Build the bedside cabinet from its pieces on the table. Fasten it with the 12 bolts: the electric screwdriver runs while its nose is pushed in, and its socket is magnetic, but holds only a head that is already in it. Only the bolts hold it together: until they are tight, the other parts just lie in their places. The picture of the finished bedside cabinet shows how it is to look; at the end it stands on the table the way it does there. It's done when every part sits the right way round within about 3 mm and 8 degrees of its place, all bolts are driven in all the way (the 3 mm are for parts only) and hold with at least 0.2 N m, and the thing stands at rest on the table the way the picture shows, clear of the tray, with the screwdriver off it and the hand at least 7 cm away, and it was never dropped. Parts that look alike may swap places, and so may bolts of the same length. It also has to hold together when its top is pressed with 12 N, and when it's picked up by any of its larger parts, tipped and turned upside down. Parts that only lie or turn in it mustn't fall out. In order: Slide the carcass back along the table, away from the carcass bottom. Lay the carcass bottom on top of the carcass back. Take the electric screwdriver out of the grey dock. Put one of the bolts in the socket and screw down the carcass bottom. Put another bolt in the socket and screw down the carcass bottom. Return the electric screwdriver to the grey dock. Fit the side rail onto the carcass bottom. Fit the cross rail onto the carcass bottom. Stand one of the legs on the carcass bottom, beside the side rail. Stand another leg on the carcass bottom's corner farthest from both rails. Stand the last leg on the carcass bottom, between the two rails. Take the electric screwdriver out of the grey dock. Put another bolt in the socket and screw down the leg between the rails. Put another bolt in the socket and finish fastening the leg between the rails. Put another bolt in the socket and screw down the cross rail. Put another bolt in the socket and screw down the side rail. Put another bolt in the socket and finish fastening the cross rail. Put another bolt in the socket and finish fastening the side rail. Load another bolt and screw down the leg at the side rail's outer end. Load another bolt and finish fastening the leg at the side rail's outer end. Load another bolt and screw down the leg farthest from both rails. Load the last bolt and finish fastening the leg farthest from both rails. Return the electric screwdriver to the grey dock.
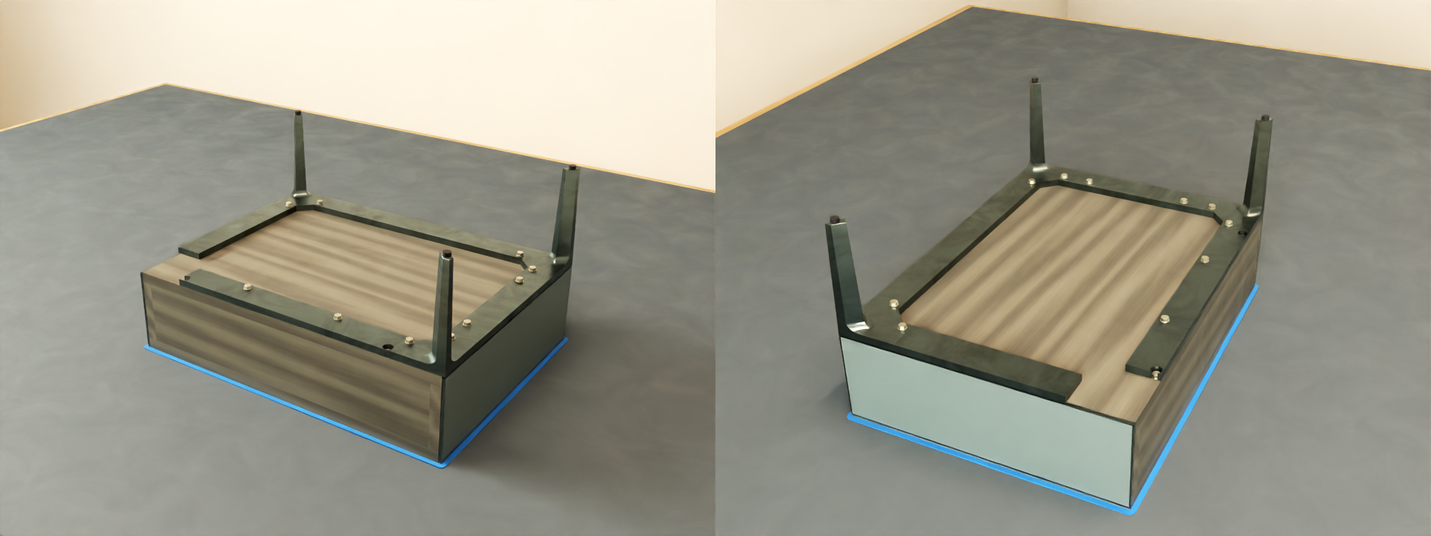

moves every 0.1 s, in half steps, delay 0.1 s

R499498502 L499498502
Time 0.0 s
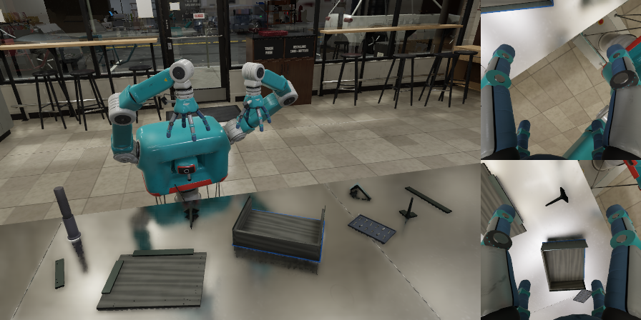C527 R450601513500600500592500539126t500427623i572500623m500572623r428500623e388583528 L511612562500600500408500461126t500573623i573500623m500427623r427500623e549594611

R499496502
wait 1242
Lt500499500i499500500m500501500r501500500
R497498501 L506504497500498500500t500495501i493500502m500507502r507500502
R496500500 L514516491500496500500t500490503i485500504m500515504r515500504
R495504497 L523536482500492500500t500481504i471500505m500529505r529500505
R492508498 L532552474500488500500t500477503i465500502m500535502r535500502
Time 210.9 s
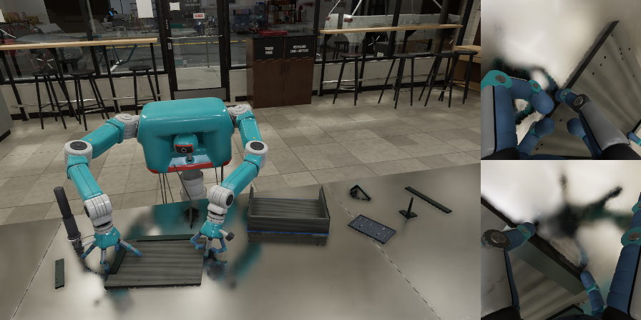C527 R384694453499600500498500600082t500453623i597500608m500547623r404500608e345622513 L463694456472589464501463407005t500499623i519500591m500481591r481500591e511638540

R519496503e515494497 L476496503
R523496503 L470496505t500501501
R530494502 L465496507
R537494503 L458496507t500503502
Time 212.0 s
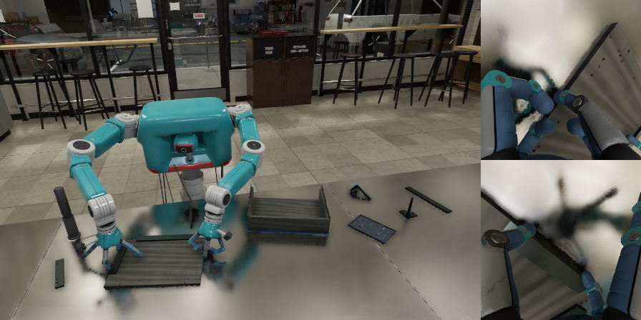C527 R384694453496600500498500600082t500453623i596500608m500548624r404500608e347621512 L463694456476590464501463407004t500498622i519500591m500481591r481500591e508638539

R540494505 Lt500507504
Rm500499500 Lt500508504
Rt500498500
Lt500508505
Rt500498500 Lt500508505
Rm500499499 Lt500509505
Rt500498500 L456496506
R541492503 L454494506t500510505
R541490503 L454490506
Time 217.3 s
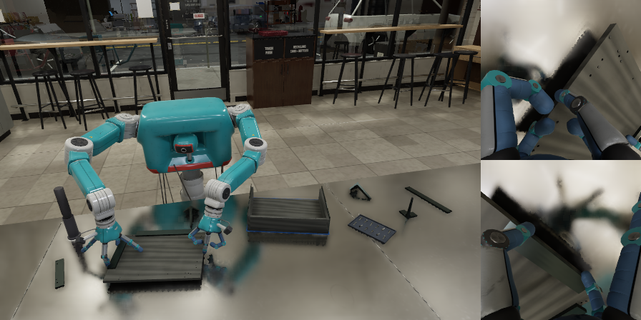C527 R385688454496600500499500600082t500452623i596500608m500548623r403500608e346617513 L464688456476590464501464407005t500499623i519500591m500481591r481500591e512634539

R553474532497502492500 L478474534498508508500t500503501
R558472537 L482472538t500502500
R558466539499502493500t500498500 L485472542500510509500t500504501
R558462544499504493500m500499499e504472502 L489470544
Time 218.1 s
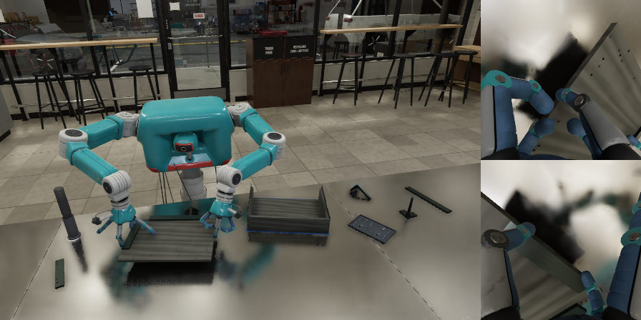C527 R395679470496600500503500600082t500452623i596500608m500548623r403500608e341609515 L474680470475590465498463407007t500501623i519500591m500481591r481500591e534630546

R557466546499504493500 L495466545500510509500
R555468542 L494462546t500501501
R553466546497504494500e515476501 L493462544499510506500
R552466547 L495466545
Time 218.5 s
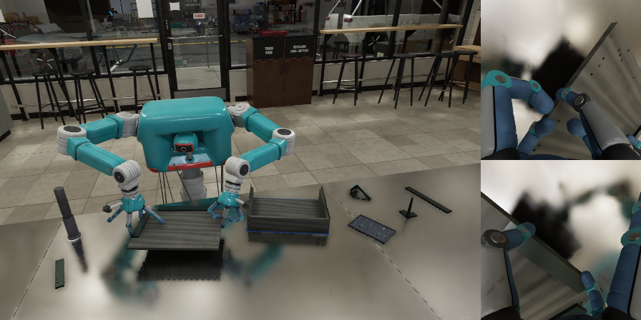C527 R401675479496600500504500600082t500453623i596500608m500548623r403500608e342605516 L480675478473590465496463407007t500501624i519500591m500481591r481500591e544628551

R551468545499504493500 L498466542501510507500t500501501
R549464541499504493500 L499462540e527480521
R547466540498504495500 L498470539499508506500
R544468537498504495500t500497501 L497474537499508506500
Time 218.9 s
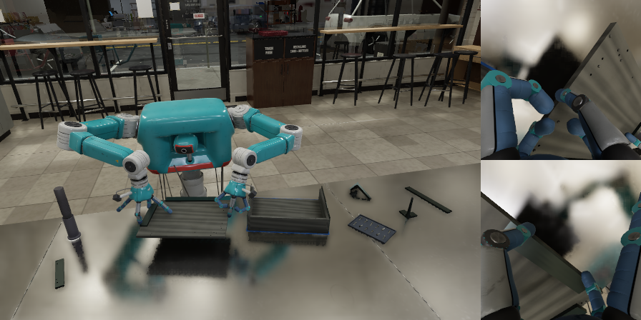C527 R407670489496600500506500600082t500453623i596500608m500548623r403500608e343601516 L486670485472590466494463407006t500500623i519500591m500481591r481500591e551625557

R541476530499504493500 L493478535
R538478522 L491480529
R532480517497504494500t500497500 L484484521499506506500
R528482512m500497500 L480488517
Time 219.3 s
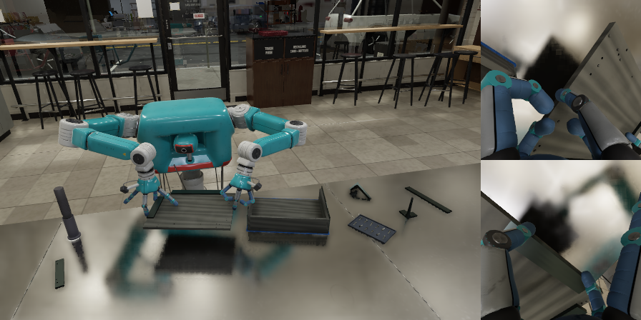C527 R412667495497600500507500600082t500452624i596500608m500548623r403500608e345599516 L490667490472590466493463407006t500500624i519500591m500481591r481500591e555623561

R522484505498504495500t500503499i499500501m500492499r502500502 L476490512501506507500
R521484502t500507499i496500503m500487499r505500504 L473492509t500502500
Rt500508499i493500505m500486499
Rt500507499m500488499r505500504
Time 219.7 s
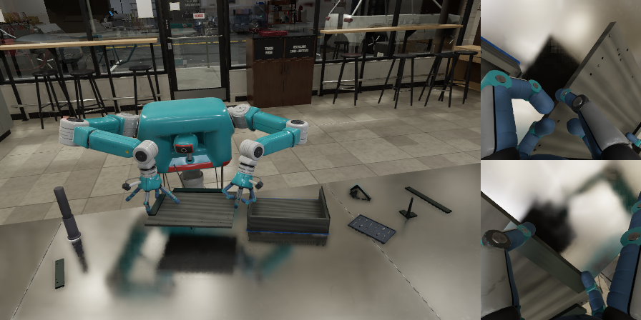C527 R412666496496600500508500600081t500453623i594500611m500548623r406500610e345599516 L491667491471590467492463407006t500500623i519500591m500481591r481500591e556623561

Rt500504500i495500504m500492500r505500504 L471490508
Rt500501500i495500503m500495500r505500504
Rm500496500r506500504 Lt500500501
Rt500499500i498500501m500497500r503500502
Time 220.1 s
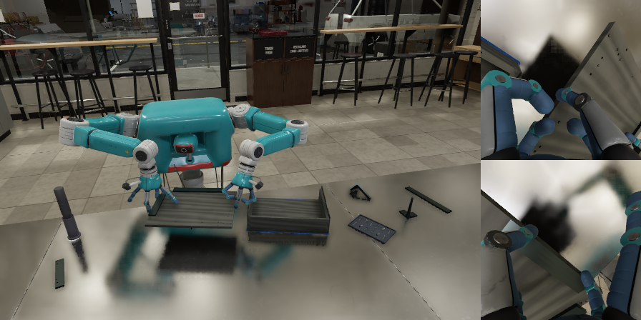C527 R412666496496600500508500600077t500456623i587500615m500547623r412500615e345599516 L491667491471590467492463407007t500501623i519500591m500481591r481500591e556623561

Rt500498500i502500499m500498500r499500499
R523488499i504500498r496500497 L469492508
R525488500t500497500i505500497m500499500r495500497 L467492508
R527488500i504500497r496500497 L464490508
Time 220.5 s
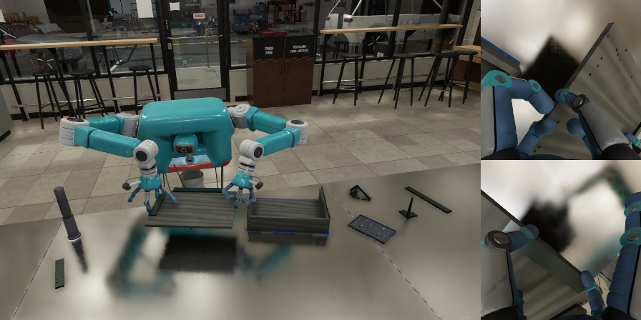C527 R412666496496600500507500600077t500456623i590500614m500547624r411500614e346599516 L491667491472590467492463407005t500499623i519500591m500481591r481500591e556623561

Ri503500498r497500498
R528488499i503500498r497500497 Lt500502501
hold
Ri502500498 L461490509t500503501
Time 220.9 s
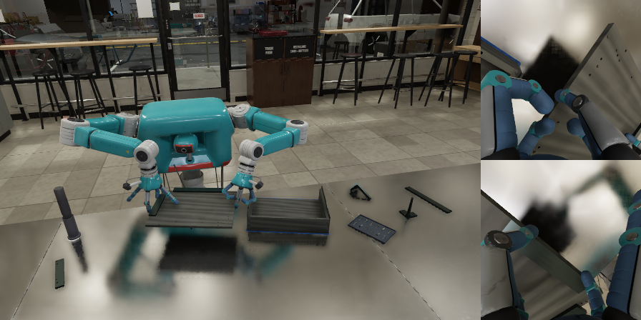C527 R412666496495600500507500600078t500456623i594500611m500547624r409500613e346599516 L491667491472590467492463407005t500499623i519500591m500481591r481500591e556623561

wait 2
Lt500503502
Rr496500496
hold
Re502548488 Le490518493
hold
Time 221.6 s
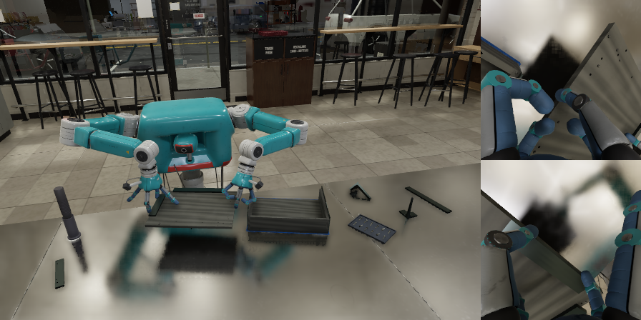C527 R412666496495600500507500600078t500456623i592500612m500547624r409500613e345603515 L491667491472590466492463407006t500500623i519500591m500481591r481500591e555624561

hold
L463492510
hold
hold
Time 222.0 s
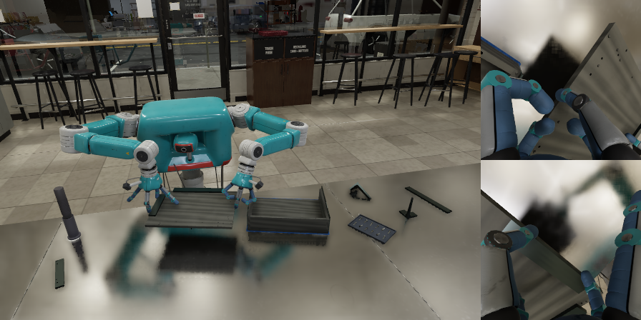C527 R412666496495600500508500600078t500456623i592500612m500547624r409500613e345605515 L491667491472590467493463407006t500500623i519500591m500481591r481500591e555625561

hold
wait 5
R524488501 L460490508 B498500496
R517488502497506492500 L453490505498510508500 B495500487
R504488505497508492500 L438490502498512508500 B492500476
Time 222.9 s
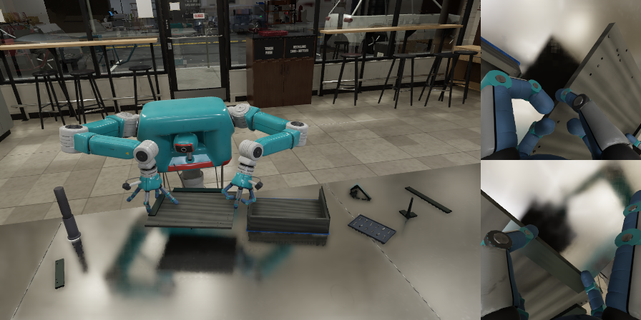C527 R410666497495600501510500600078t500456623i592500612m500547624r409500613e343605517 L489667490471590467490463408006t500500623i519500591m500481591r481500591e554625560

R491488504496510491500 L425488497499514506500 B488500465
R486490506496512491500 L419490496501516507500 B484499455
R484488510497514492500 L415490499500516509500 B480497446
R483486507497512494500 L415492503500516509500 B477496436
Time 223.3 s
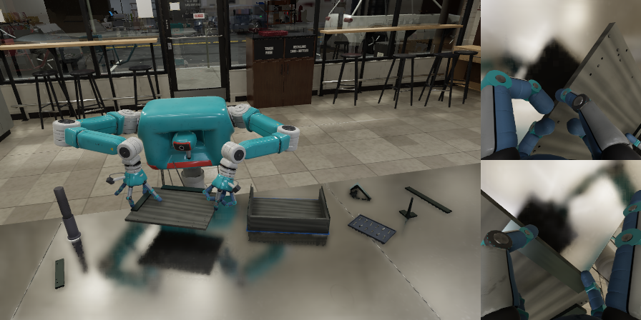C527 R390666509496600501526500596078t500456623i592500612m500547624r409500613e326605537 L467667489466590472475463410006t500500623i519500591m500481591r481500591e541626549

R480486508495512493500 L412490508501516507500 B476495421
R474488511495514493500e466490525 L404490511501518507500 B474494409
R471490512497514494500 L402492515501518507500 B472493400
R481486510497512494500 L414490523503516508500 B472491397
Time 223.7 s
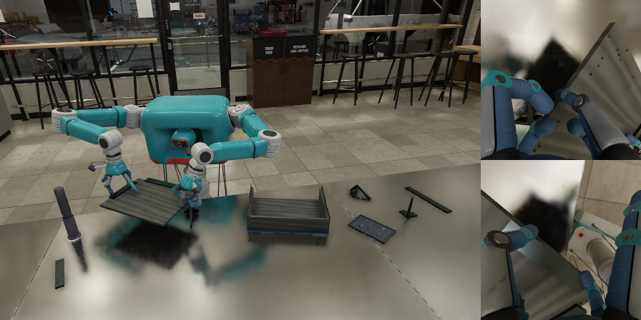C527 R362666534496600502550500587078t500456623i592500612m500547624r409500613e306604576 L431667496461590482453464420006t500500623i519500591m500481591r481500591e517627537

R492486507494510495500 L429488528503514508500 B472489396
R502490501494508495500 L443490531t500501501 B472486397
R508488493 L457490534 B474484399
R515486485493502496500 B477482404
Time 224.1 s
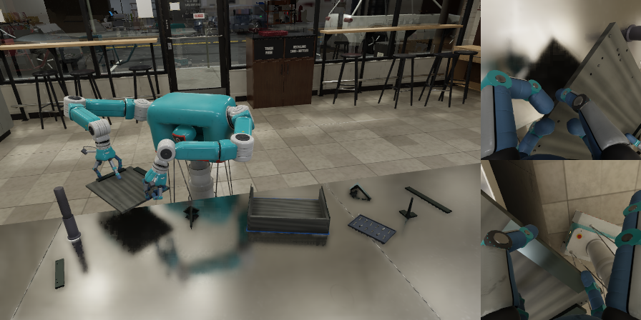C527 R343666568497600503571500571078t500456623i592500612m500547624r409500613e299604622 L399666513457590493434464434006t500500623i519500591m500481591r481500591e492626532

R517488475493500496500 L478492529503506506500 B479480407
R520490474 L484492530503504506500 B481478413
R522488471493500496500 L493492530505502507500t500503502 B484476421
R524488463493498496500 L501492528505500507500 B487473431
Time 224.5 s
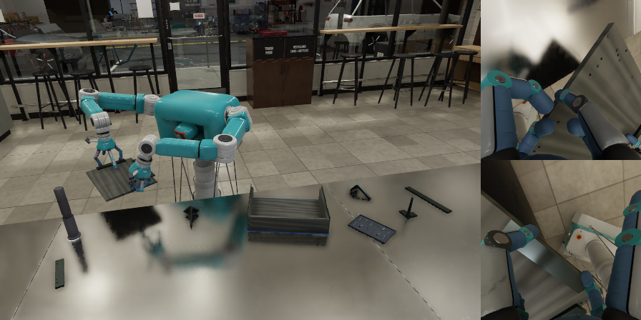C527 R336666589497600503580500560078t500456623i592500612m500547624r409500613e301604646 L384667526457590499425463445005t500499623i519500591m500481591r481500591e480626530

R526490455493496496500 L507492522506498505500 B490472440
R529490449493494496500 L512492520506498505500t500503501 B493470450
R530486450492494498500 L517490520506498505500 B497469464
R538486441492492498500 L527490514506496505500 B496468483
